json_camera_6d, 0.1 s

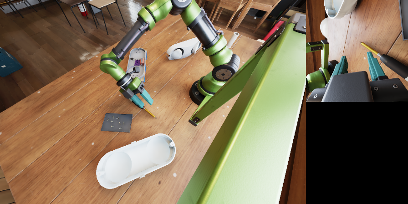R -34 4 481, 59 66 47, -76 25 60, 50. Camera 527, 0 -47 -88
{"arm": {"position": [-0.034, 0.004, 0.481], "rotation": [-0.279, 0.707, -0.649, -0.759, 0.252, 0.601], "gripper": 0.050}}

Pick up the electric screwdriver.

{"arm": {"position": [-0.045, -0.003, 0.484], "rotation": [-0.477, 0.749, -0.460, -0.616, 0.089, 0.783], "gripper": 0.050}}
